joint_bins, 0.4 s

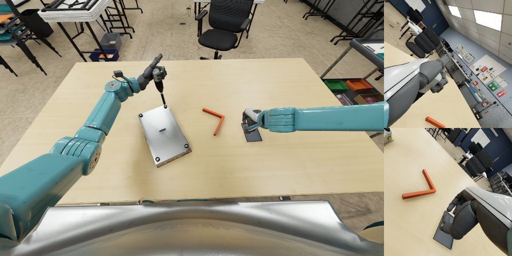R joints 91 58 -120 121 25 -56 92, 453 -248 863, 0 1 -100, 100 1 0, 3, tips 18 34 106, 18 60 108, 7 44 74. L joints 46 15 -19 55 115 -56 2, 618 82 1017, -16 -99 5, -99 16 2, 0, tips 66 -95 80, 22 -37 74, 5 -35 72. Torso joints 329. Base. Head -1 58. Camera 130 -1 1370, 53 -1 -85, -2 -100 0

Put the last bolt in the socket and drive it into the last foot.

128 128 128 128 128 128 128 10 128 128 128 128 128 128 128 128 128 130 125 130 118 129 124 120 0 128 128 128 128 128 128 128 128 128 128 128 128 128 128 128
